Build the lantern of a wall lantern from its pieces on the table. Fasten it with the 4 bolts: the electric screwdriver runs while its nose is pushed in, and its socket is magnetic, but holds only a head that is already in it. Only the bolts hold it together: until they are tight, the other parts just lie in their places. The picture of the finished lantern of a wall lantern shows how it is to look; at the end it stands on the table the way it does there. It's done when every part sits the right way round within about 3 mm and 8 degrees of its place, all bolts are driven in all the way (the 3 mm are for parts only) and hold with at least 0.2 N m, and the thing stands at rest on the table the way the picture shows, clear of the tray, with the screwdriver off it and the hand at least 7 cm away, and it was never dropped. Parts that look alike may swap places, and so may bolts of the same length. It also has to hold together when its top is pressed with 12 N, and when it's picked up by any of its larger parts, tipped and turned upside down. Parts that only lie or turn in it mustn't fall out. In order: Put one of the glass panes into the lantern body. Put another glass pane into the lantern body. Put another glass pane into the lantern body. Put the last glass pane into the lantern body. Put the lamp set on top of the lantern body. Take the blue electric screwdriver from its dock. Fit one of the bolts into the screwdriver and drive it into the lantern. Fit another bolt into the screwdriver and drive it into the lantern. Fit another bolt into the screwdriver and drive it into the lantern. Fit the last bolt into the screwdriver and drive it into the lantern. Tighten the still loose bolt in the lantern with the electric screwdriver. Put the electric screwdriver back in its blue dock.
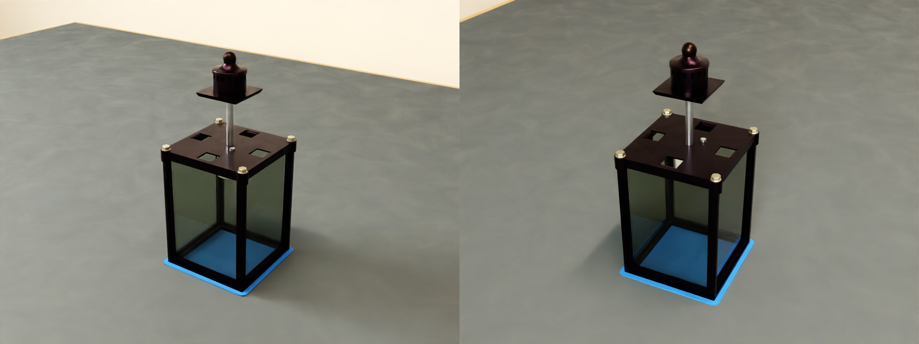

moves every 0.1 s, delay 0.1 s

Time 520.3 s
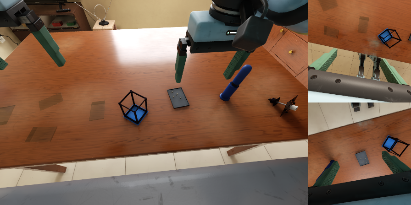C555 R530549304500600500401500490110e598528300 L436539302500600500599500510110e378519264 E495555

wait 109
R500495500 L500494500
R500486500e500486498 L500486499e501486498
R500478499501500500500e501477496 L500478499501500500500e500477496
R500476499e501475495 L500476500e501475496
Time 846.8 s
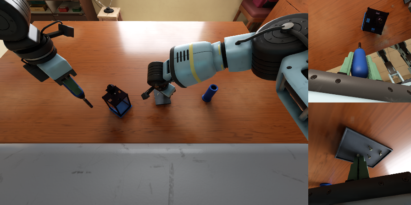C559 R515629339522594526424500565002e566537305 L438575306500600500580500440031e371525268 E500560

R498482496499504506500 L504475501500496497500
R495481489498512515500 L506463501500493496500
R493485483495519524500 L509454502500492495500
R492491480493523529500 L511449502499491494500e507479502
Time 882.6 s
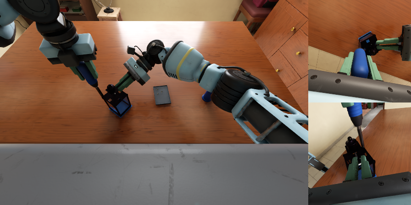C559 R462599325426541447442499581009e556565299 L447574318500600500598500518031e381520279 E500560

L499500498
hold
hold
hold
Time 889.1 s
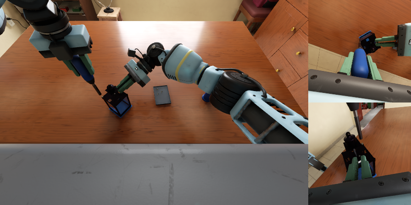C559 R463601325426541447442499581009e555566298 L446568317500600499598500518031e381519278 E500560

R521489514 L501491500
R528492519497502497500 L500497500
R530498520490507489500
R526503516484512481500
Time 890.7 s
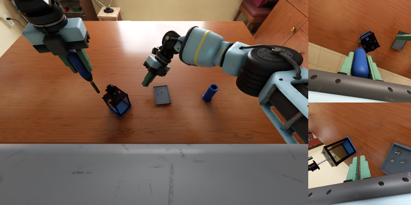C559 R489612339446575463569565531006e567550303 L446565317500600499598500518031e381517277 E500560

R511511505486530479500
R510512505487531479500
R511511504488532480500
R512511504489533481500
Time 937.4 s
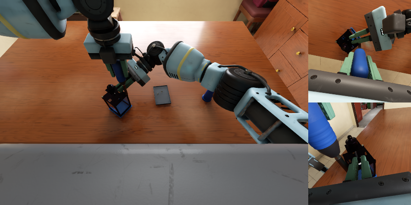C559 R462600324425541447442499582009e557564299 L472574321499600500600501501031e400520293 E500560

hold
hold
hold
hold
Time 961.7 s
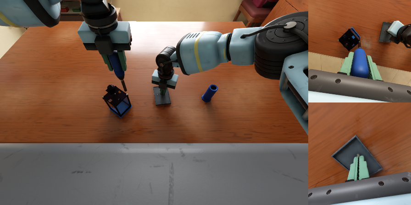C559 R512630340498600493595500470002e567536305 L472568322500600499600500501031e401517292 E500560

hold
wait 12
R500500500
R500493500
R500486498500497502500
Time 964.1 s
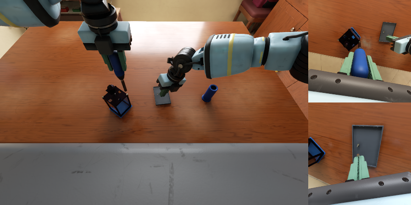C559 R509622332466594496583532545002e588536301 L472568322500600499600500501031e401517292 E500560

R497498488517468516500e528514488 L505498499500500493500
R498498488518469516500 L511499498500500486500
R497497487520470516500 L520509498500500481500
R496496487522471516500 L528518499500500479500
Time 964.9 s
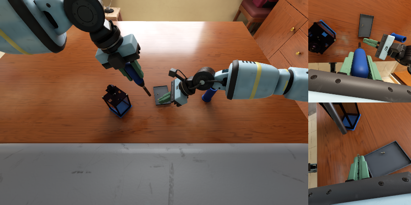C559 R507619321430572499506507600002e609552290 L487578321537593499593463501031e395531291 E500560

R499499498505495503500 L507506500500500496500
L502501500
R500501500
R500501499500500500500
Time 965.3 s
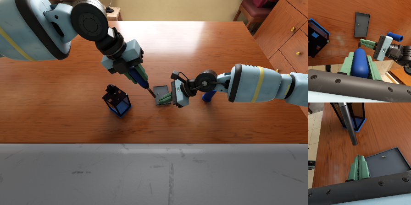C559 R507618321427569499499500600002e611555287 L489581321542591499591458501031e395534291 E500560

hold
hold
hold
hold
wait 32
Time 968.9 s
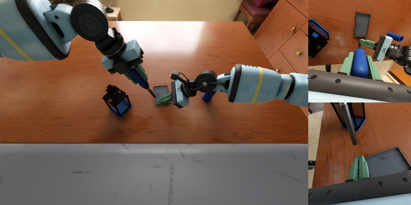C559 R507618320427569499499500600002e611555287 L489581321542591499591458501031e395534291 E500560

L501501500
L503505499
L505508498
L506509499
L505508500
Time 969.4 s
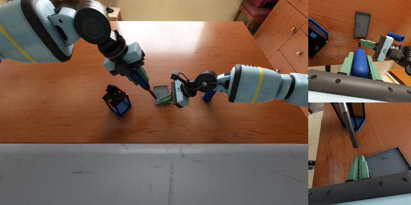C559 R507618320427569499499500600002e611555287 L490583321542591499591458501031e396535292 E500560

L504507500
L503505500
L502503500
L501502500
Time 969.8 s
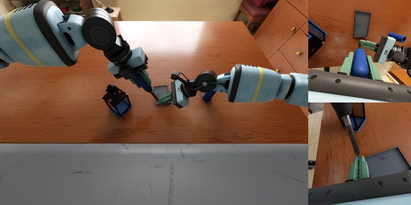C559 R507618320427569499499500600002e611555287 L492586321542591499591458501031e398537293 E500560

L501501500
L501501500
hold
L500501500
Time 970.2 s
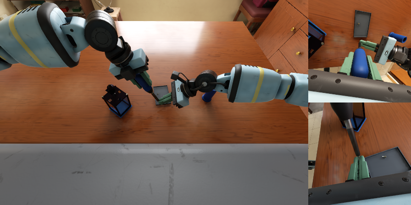C559 R507618320427569499499500600002e612555287 L493587321542591499591458501031e398537293 E500560

R500499500 L500501500
L501501500
L501501500
hold
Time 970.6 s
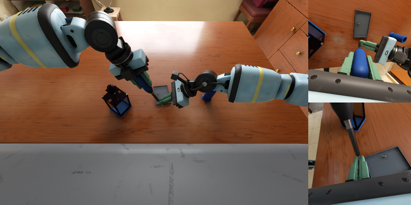C559 R507618320428569499499500600002e612555287 L493587321542591499591458501031e398537293 E500560

hold
L500501500
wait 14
L500501500500497500500
L500501500496488500500
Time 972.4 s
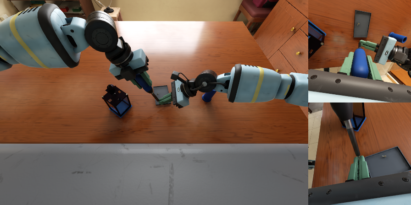C559 R507618320428569499499500600002e611555287 L493587321542591499591458502031e398537293 E500560

L500501500491479500500e499496499
L500501500489475500500
L499501500489474500500
L499501499489474499500
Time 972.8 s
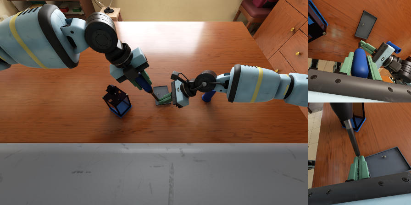C559 R507619321428569499499500600002e611555287 L493588321542591500587460529031e398537293 E500560

L499500500490477500500
L500500500
L500500500500498500500
L500500499
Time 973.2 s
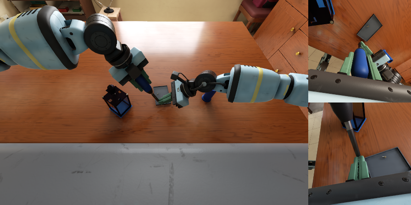C559 R507619321427569499499500600001e611555287 L492588321543590500573465558031e397537292 E500560

L500500500
L500500500500501501500
hold
hold
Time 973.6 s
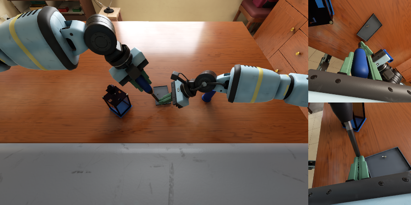C559 R507619321427569499499500600001e611555287 L492589321543590500574465557031e397538292 E500560

hold
hold
hold
hold
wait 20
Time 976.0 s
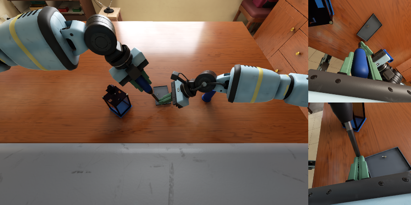C559 R507619321427569499499500600001e611555287 L492589321543590500574465557031e397538292 E500560

hold
hold
hold
hold
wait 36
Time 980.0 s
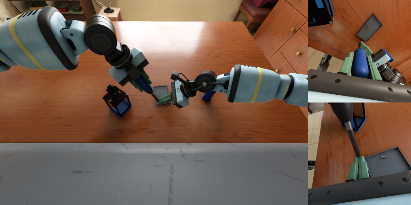C559 R507619321427569499499500600001e611555287 L492589321543590500574465557031e397538292 E500560

hold
hold
hold
hold
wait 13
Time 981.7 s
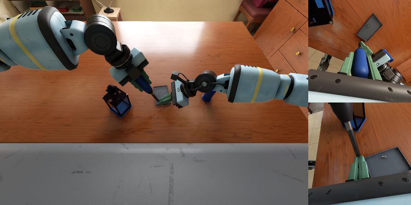C559 R507619321427569499499500600001e611555287 L492589321543590500574465557031e397538292 E500560

hold
hold
hold
hold
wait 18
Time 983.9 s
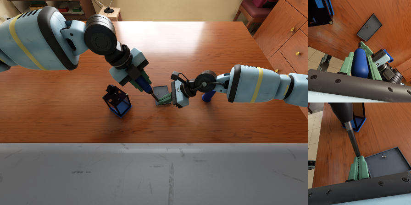C559 R507619321427569499499500600001e611555287 L492589321543590500574465557031e397538292 E500560

hold
hold
hold
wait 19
R500500500500500500514
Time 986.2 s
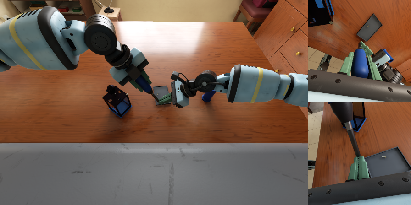C559 R507619321427569499499500600001e611555287 L492589321543590500574465557031e397538292 E500560

R500500500500500500509
hold
hold
L499497500
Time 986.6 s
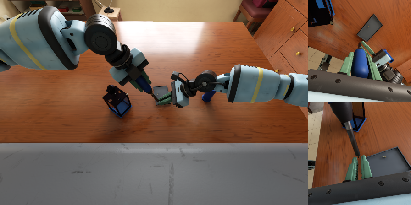C559 R507619321427569499499500600010e611555287 L492589320542591500575465557031e397537292 E500560

L496491500
L491484501501501501500
L484476505502505504500e495482497
R498499500500499500500 L477470510503510507500
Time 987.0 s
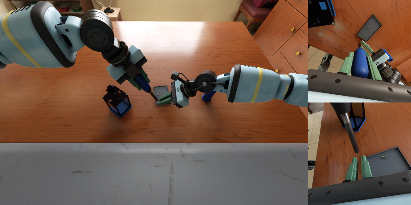C559 R507619321427569499499500600010e611555287 L491586321542591500575465557031e396536292 E500560

R493496502499496501500 L471466514504514511500
R485492505498491502500 L468466517504517513500
R475486508497486504500 L468470519504519514500
R467481510497483506500 L469477520503519514500
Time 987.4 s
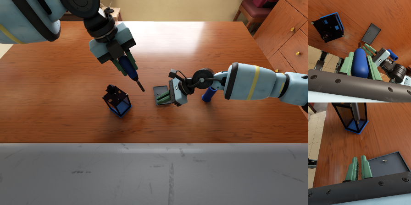C559 R505617321427568495495501600010e608557289 L480573325530595499587473542031e395526291 E500560

R462477512497481508500 L473486519503518513500
R460475513496480510500 L477496516503516512500e507489502
R460475513496481511500e441506517 L476504507503513510500
R461477512497483512500 L476507500502510507500
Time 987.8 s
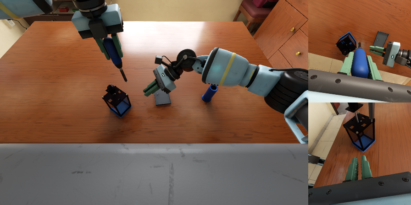C559 R488607326425558469465504593010e589562296 L467565333508600498599492512031e399519292 E500560

R462479508498486512500 L479506496502506504500
R465490500497489510500 L484510495500503503500
R470495495498493506500 L492503497501502502500
R476501490499497503500
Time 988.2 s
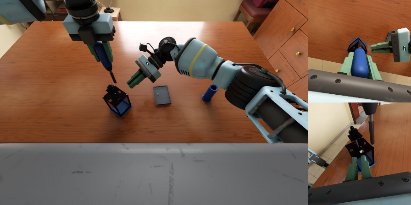C559 R472599330425543450444501583010e563563300 L458569333500600499600500502031e395520289 E500560

R482504490 L501499500500500500500
R487504492
R492503495 L500499500
hold
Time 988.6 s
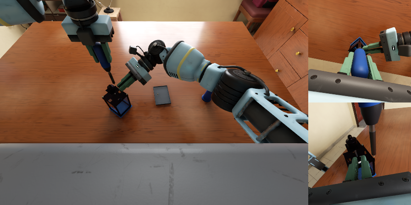C559 R463600326425540447442500581010e556564299 L457569333500600500600500501031e394520289 E500560

hold
hold
hold
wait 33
L500501499
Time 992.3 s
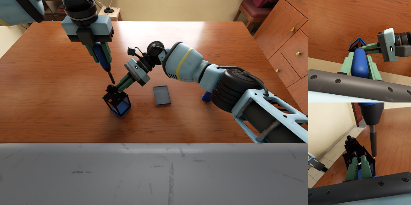C559 R462600325425541447442500582010e556565299 L457569332500600500600500501031e394520289 E500560

L500502499
L500503499
L500503500
L500504500
